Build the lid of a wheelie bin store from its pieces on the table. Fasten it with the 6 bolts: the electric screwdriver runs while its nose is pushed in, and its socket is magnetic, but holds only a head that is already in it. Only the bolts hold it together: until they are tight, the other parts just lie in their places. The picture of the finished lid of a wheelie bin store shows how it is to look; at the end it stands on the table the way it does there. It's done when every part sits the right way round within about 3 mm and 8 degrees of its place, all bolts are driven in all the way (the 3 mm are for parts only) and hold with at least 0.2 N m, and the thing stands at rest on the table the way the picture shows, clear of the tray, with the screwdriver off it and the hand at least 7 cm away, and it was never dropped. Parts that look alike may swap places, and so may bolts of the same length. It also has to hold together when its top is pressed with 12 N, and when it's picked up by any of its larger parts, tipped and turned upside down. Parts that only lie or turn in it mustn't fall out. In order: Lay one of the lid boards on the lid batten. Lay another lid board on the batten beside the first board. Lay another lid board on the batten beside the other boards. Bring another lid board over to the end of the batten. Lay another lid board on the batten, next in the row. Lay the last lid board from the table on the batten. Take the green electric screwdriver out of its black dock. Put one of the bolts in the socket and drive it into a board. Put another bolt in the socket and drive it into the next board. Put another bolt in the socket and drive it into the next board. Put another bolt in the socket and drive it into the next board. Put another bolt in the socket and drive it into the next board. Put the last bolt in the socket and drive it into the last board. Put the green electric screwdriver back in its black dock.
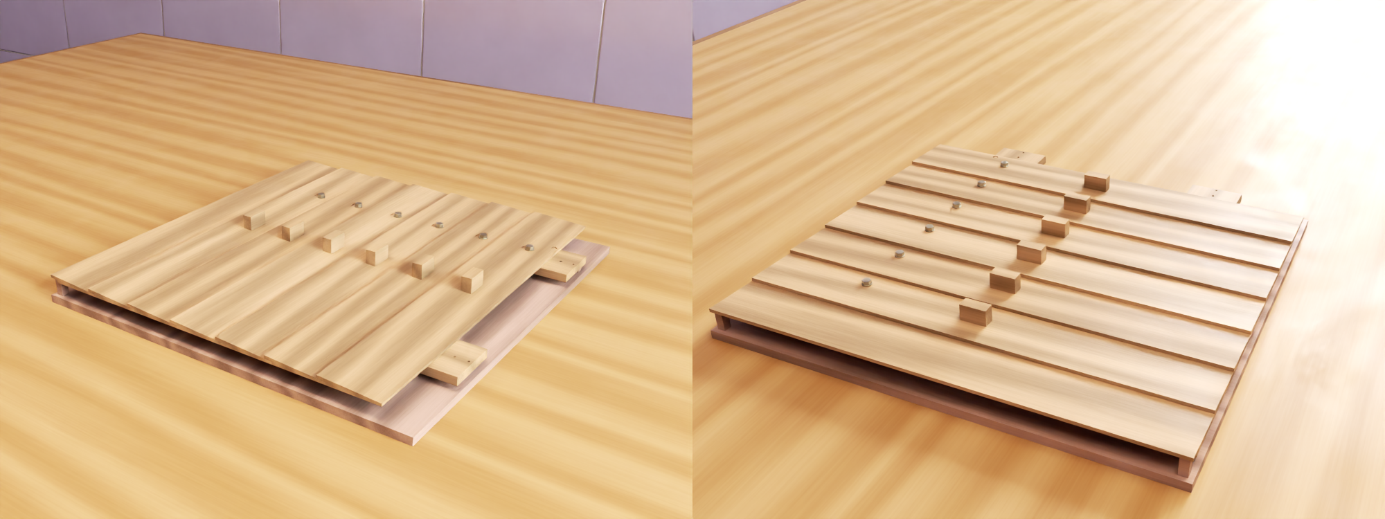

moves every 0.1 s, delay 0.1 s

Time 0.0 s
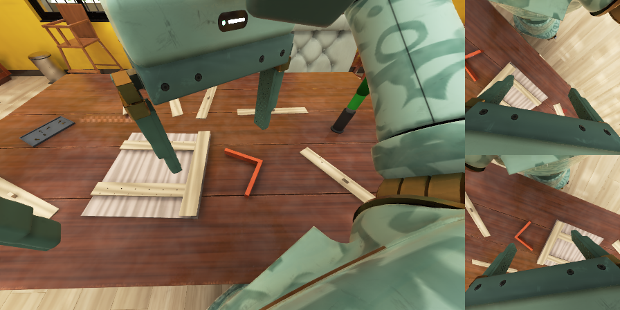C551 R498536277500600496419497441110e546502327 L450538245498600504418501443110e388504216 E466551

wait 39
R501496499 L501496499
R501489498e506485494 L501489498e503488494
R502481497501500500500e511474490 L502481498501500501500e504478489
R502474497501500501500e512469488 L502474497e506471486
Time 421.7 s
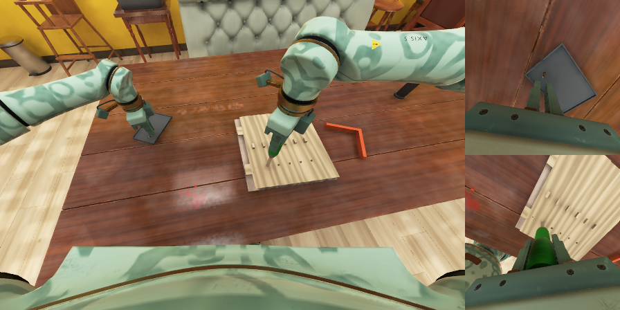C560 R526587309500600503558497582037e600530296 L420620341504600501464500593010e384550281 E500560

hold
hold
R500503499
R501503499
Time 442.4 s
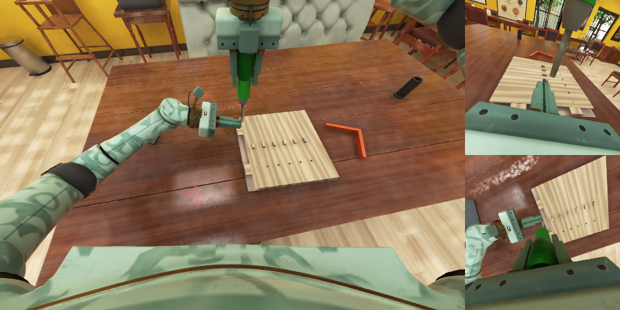C560 R506560335504600501600496504037e571515303 L508599334597525501501499400002e406585278 E500560

L500499499500500500500
L500500500
hold
hold
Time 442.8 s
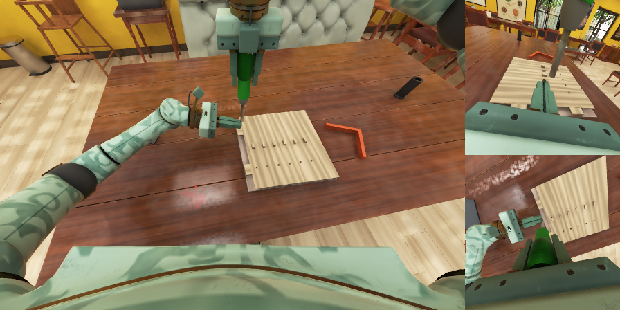C560 R506560335504600501600496504037e571515303 L508599334597525501502500400002e407586278 E500560

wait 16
R500500502
R499502507
R499504508
R499503504
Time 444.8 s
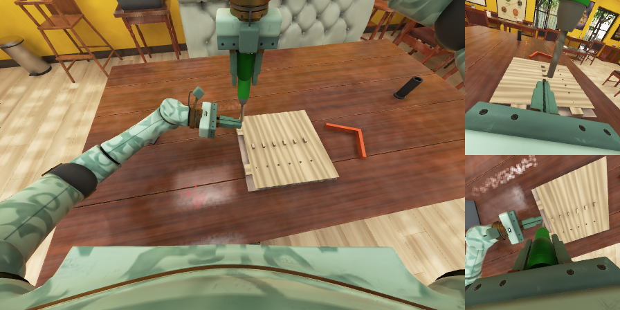C560 R506561337504600501600496504037e570515303 L508599334597525501502500400002e407586278 E500560

R499502500
R499502499 L500498499
R500501499500491500500
R500500499500477500500
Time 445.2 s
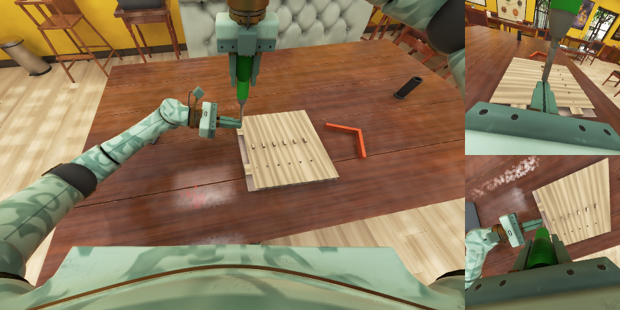C560 R506563338504600501600496504037e570516304 L508599334597525501502500400002e407586278 E500560

R500500499500468500500
R501500499500466500500 L500498499
R502500500500465501500
R501500501500465501500
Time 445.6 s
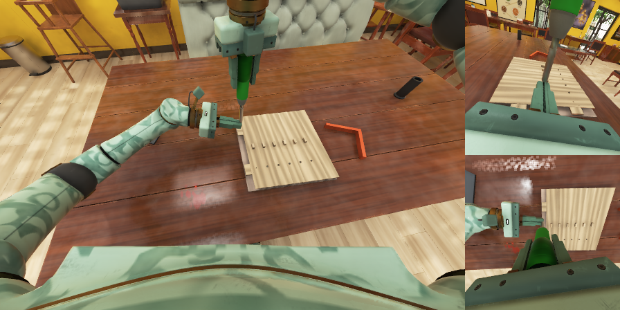C560 R504563338502600502590497544037e570515303 L508599334597526501502500400001e407585278 E500560

R499500500500465500500
R498500498501465500500
R499500497501465501500
R501500498500466501500
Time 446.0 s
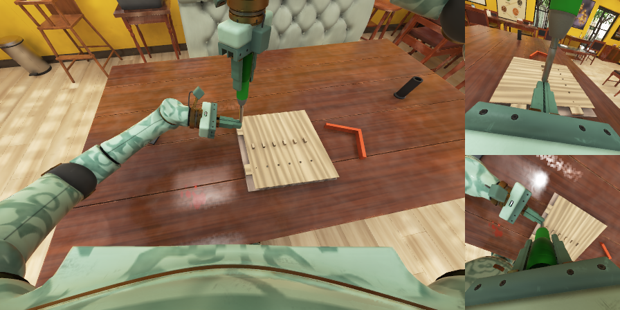C560 R503563337500600502555498583037e570512303 L508599334597526502502500400001e407585278 E500560

R501501499499465501500
R500501500499465501500
R499501500500466500500
R499501499500466500500
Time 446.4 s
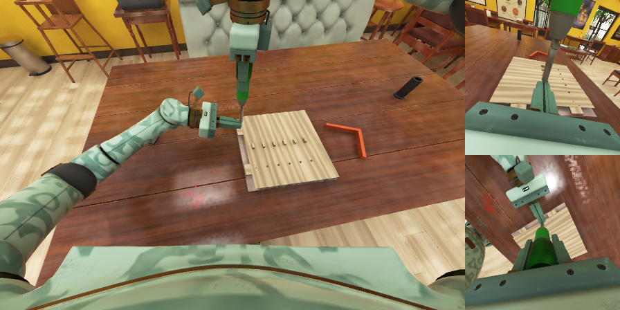C560 R502563335498600501506499600037e570511302 L508599333597526501502500400002e406585278 E500560

R499501498500474501500e502503501
R500500499500488501500 Le500499501
hold
R500498499500500501500
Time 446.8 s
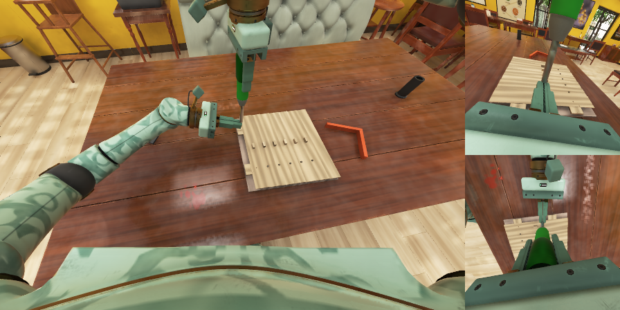C560 R502563333498600500471499596037e570510301 L508598333597526501501499400001e406585277 E500560

hold
R500500500
hold
hold
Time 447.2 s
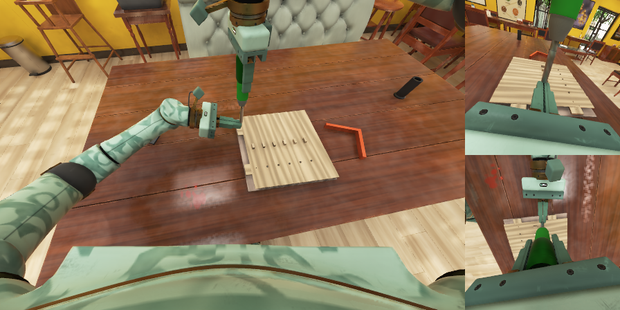C560 R502564334497600500470499596037e570510302 L508599333597526501501500400001e406585278 E500560

hold
hold
hold
hold
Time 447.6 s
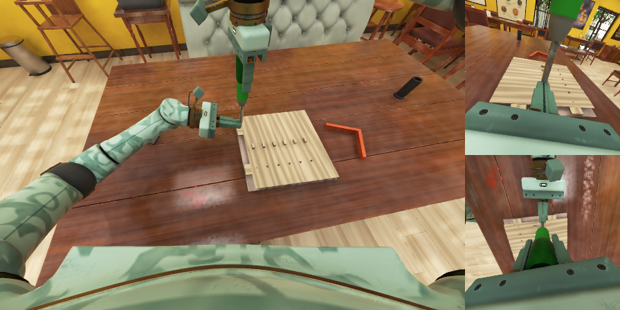C560 R502564334497600501471499596037e570510302 L508599333597526501501500400001e406585278 E500560

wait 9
R500498499
R500497499 L500499499500500499539
R500496499
L500500499500500500500
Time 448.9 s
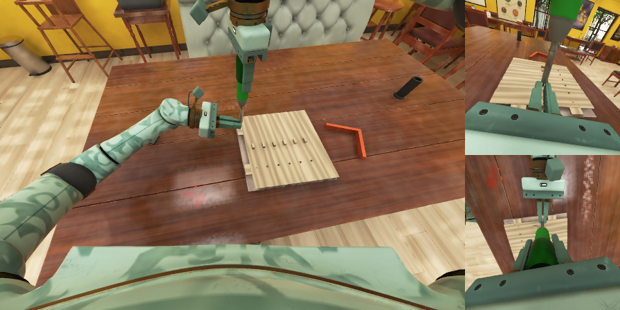C560 R502564334497600500470499596037e570510302 L508598333597525501501500400022e406585278 E500560

R500498499
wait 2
R500498499
R500496499
R500492499
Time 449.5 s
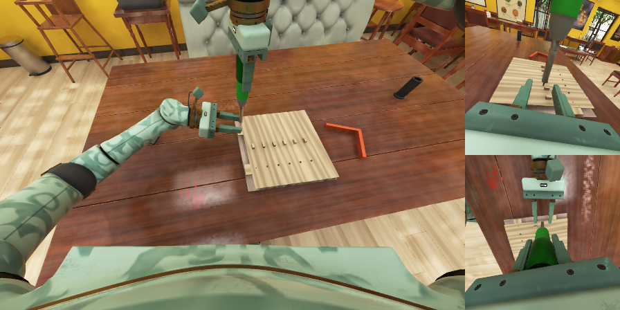C560 R502563334497600500471499596037e570510302 L508599333597525501501500400040e406585278 E500560

R502489498500502500500
R506487497500504500500
R516491494500509500500 L498498499500500502500
R526498489500515500500 L495495499500500505500
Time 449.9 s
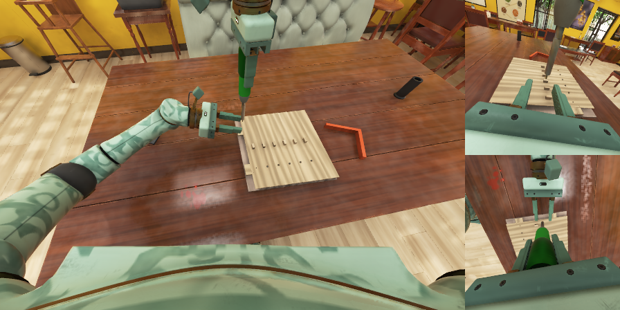C560 R504559333497600501475499597037e571508301 L508599333597525501501500400040e406585278 E500560

R534507485500521500500e537510494 L489490500501500511500
R537515483500525500500 L483484500501500517500e479466514
R531518477500528500500e537516492 L476477499500501523500
R519522472499528499500 L471476499499500528500
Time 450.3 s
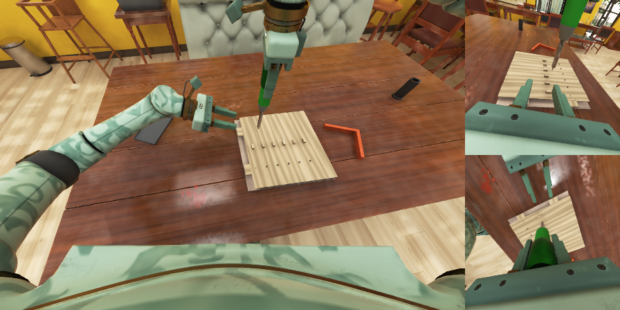C560 R518565329497600503508498600037e586512299 L502595334590543502501500400040e401576282 E500560

R504517467500527499500 L466466501500500530500
R492518460500526500500 L464465498500500531500
R487519462500522500500 L463464500500501532500
R488519469500517500500 L463465502500501532500
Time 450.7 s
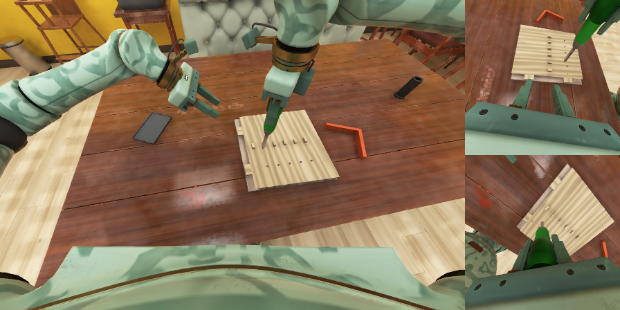C560 R520573315499600504546497589037e594518297 L488581333563577502502501400040e393553289 E500560

R491515478500511500500 L463465501499500532500
R494509486499506501500 L461463499499500532500
R497504492 L464464498500501530500
R499501497500500500500 L470469498500501526500
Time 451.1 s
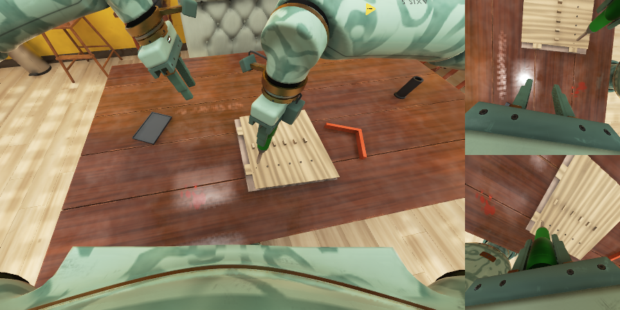C560 R517579307499600503558498581037e592524299 L471567334523597501502501400040e396527292 E500560

L478477498499500520500
L485484498499500513500
L492491499500500507500
L497495499
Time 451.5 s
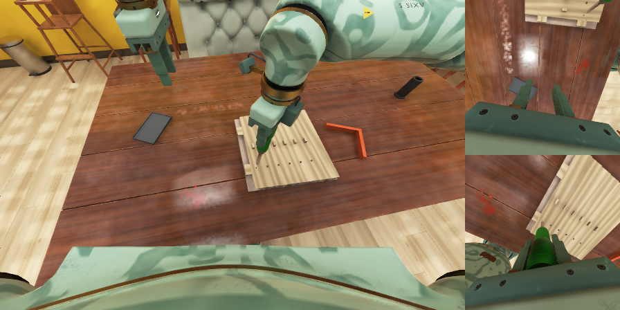C560 R517579307500600504558497582037e591524299 L462559333499600500502500400040e401512292 E500560

L499498499
L500499499500501501500
hold
hold
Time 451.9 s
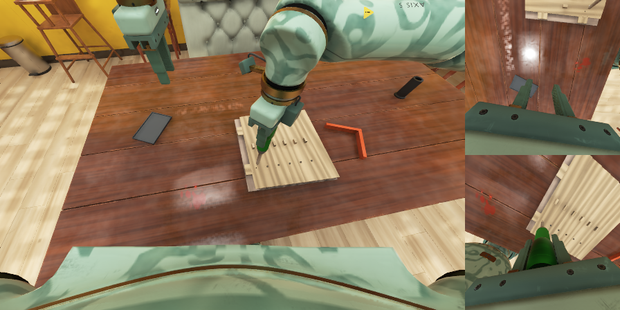C560 R517579307500600504558497582037e592524299 L462558333497600501501501400040e402511292 E500560

hold
hold
hold
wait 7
R500500499
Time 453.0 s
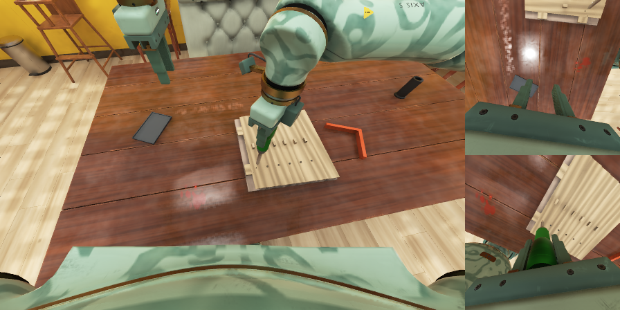C560 R517579307500600504558497582037e591524299 L462558333496600500501501400040e402511292 E500560

R499505498
R499510498
R499511499
R499510499
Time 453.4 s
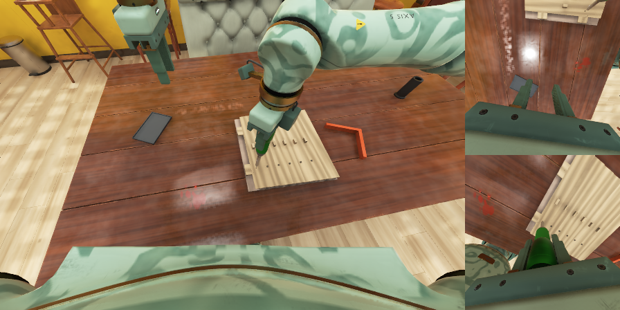C560 R516582307500600504558497582037e591525300 L462558333496600500501501400040e402511292 E500560

R500507499
R500504499
R501501500
R502501500
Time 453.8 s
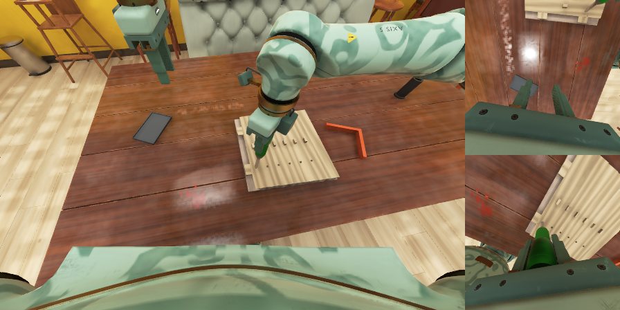C560 R516585307500600504558497582037e591528300 L462558333496600501501501400040e402511292 E500560

R500501500
R498501499
R498501498
R501502497
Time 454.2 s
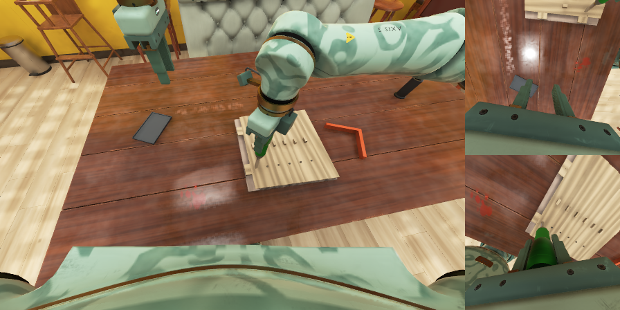C560 R516585307500600504558497582037e591528300 L462558333496600501501501400040e402511292 E500560

R502502499
R502501501
R499501501
R497501500
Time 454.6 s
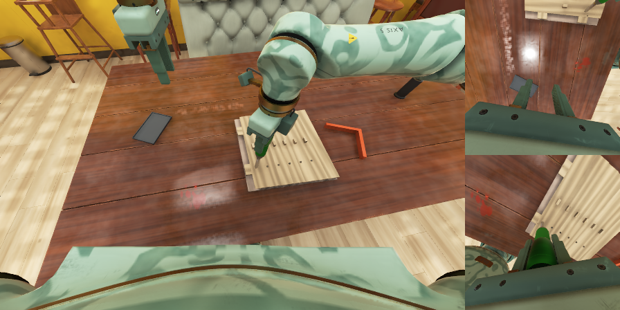C560 R516585307499600504558498582037e591528300 L462558333496600501501501400040e402511292 E500560

R499502499
R501502499
hold
hold
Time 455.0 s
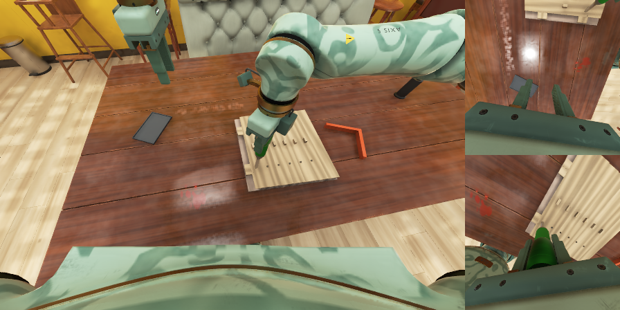C560 R516586307500600504558497582037e591528300 L462558333496600501501501400040e402511292 E500560

hold
hold
hold
hold
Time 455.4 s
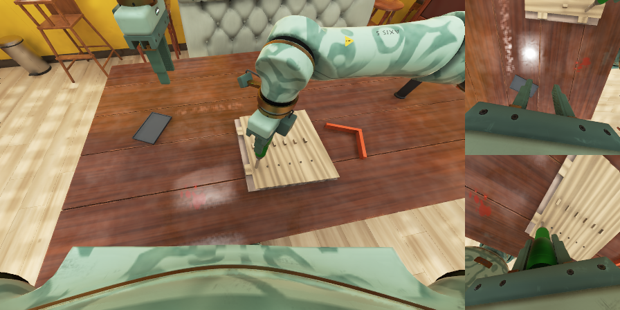C560 R516586307500600504558497582037e591528300 L462558333496600500501501400040e402511292 E500560

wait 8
R500499499
R500500499
R500502499
R500503499
R500503500
hold
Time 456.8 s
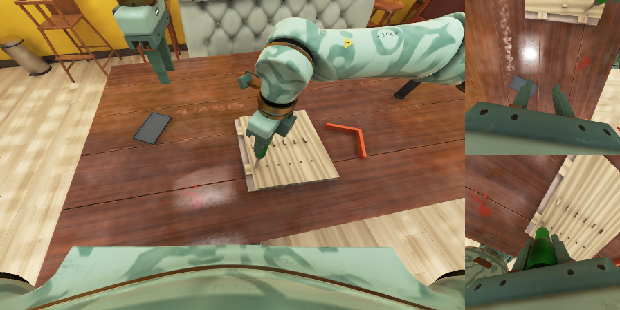C560 R516587307500600504558497582037e591528300 L462558333496600501501501400040e402511292 E500560

hold
R500502499
R500503499
hold
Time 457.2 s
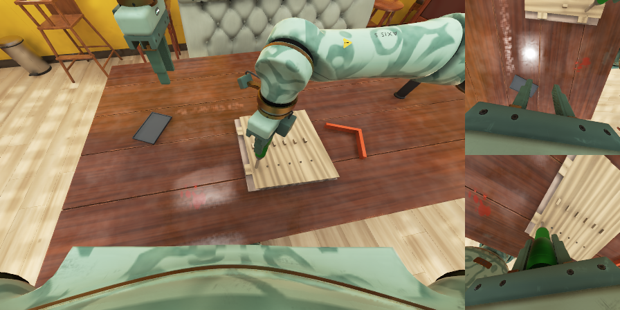C560 R516587307500600504558497582037e591528300 L462558333496600501501501400040e402511292 E500560

R500502500
hold
hold
hold
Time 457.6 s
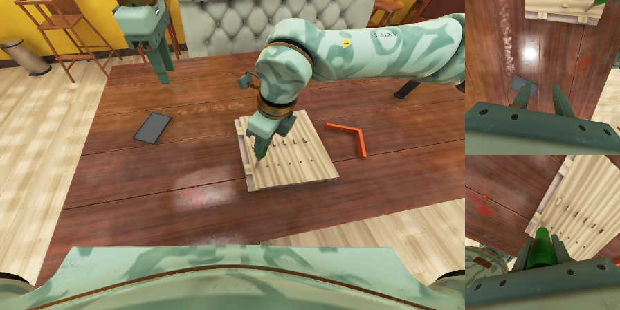C560 R516587307500600504558497582037e591528300 L462558333496600501501501400040e402511292 E500560

R499503500
hold
hold
R500502499
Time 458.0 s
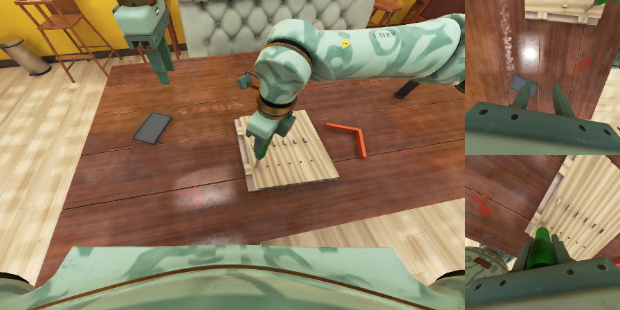C560 R516587307500600504558497582037e591529300 L462558333496600501501501400040e402511292 E500560

hold
hold
R500503499
hold
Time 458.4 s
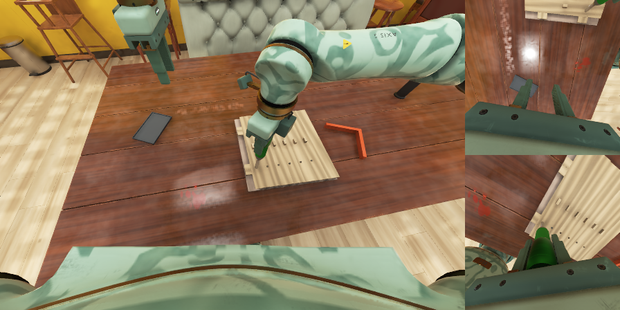C560 R516587307500600504558497582037e591529300 L462558333496600501501501400040e402511292 E500560

R500502500
hold
R500503500
R500503500
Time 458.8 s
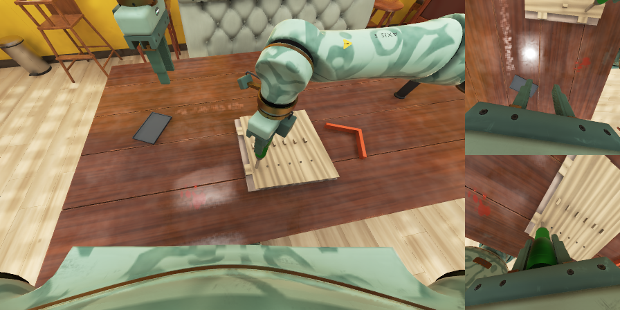C560 R516587307500600504558497582037e591529300 L462558333496600501501501400040e402511292 E500560

hold
hold
hold
hold
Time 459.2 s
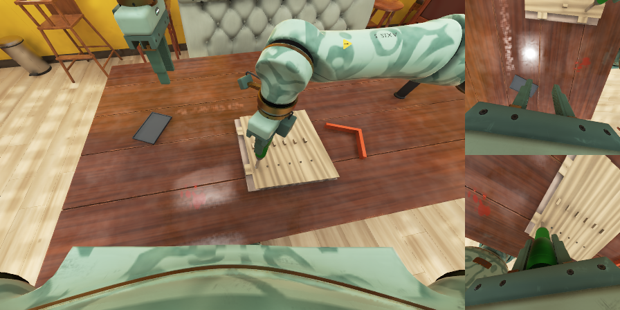C560 R516587307500600504558497582037e591529300 L462558333496600501501501400040e402511292 E500560

hold
hold
hold
hold
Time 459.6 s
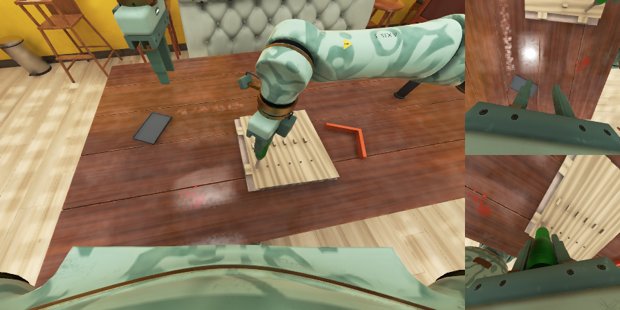C560 R516587307500600504558497582037e591529300 L462558333496600501501501400040e402511292 E500560

hold
hold
hold
R499503500
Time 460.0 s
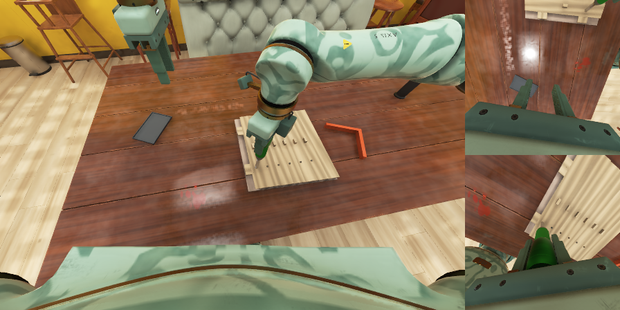C560 R516587307500600504558497582037e591529300 L462558333496600501501501400040e402511292 E500560

hold
hold
hold
hold
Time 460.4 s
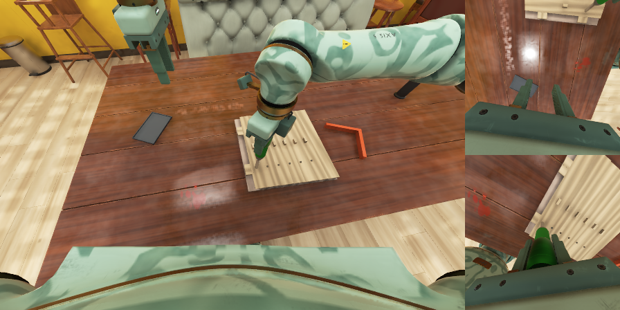C560 R516587307500600504558497582037e591529300 L462558333496600501501501400040e402511292 E500560

hold
hold
hold
hold
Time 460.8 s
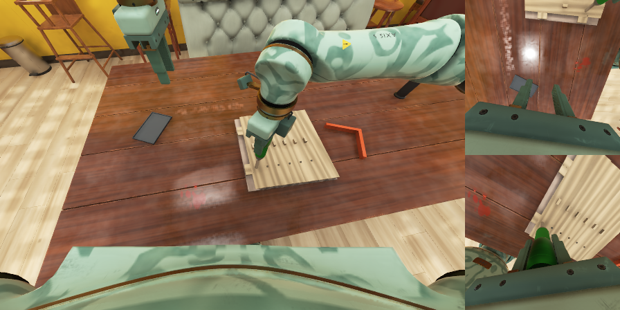C560 R516587307500600504558497582037e591529300 L462558333496600501501501400040e402511292 E500560

hold
hold
R500502500
hold
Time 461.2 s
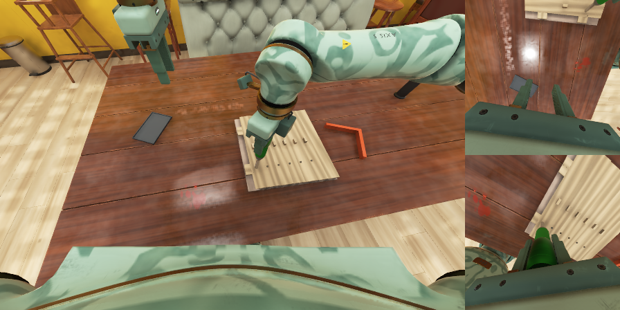C560 R516587307500600504558497582037e591529300 L462558333496600501501501400040e402511292 E500560

hold
hold
hold
Re500493499
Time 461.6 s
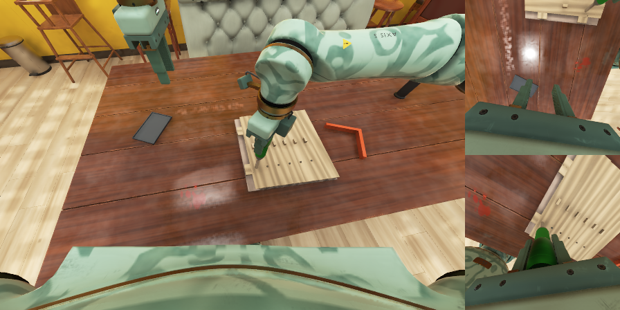C560 R516587307500600504558497582037e591529300 L462558333496600501501501400040e402511292 E500560

hold
R501503499
hold
L500500500
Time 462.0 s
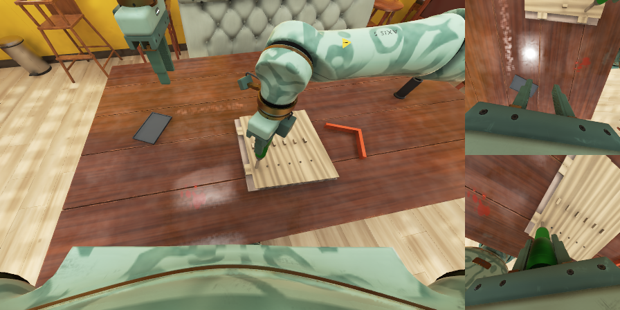C560 R516588307500600504558497582037e591527300 L462558333496600501501501400040e402511292 E500560

hold
R500502500
hold
R499503501
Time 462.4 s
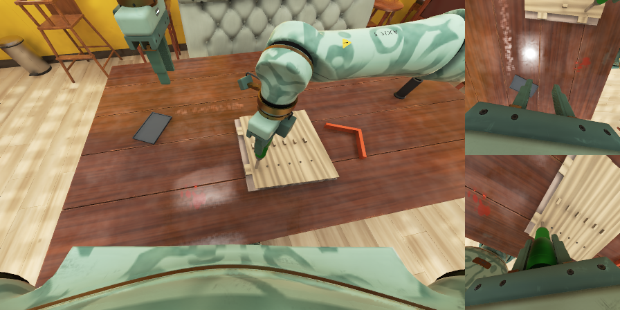C560 R516588307500600503558497582037e591527300 L462558333496600501501501400040e402511292 E500560

hold
hold
R499502500
R500503499
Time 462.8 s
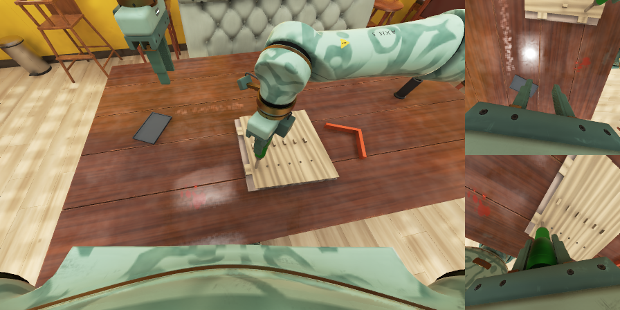C560 R516588307500600504558497582037e591527300 L462558333496600501501501400040e402511292 E500560

R499503498
hold
R500503499
hold
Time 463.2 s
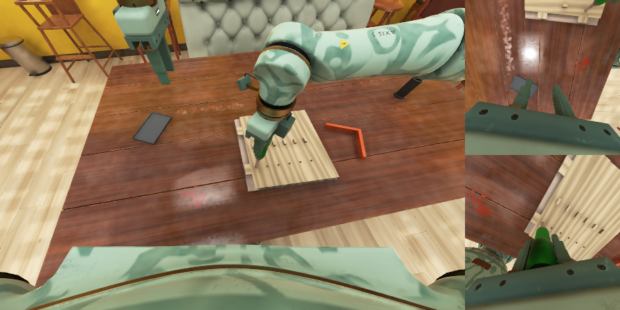C560 R516588307501600504558496582037e590526300 L462558333496600501501501400040e402511292 E500560

hold
R500502500
hold
R500503500
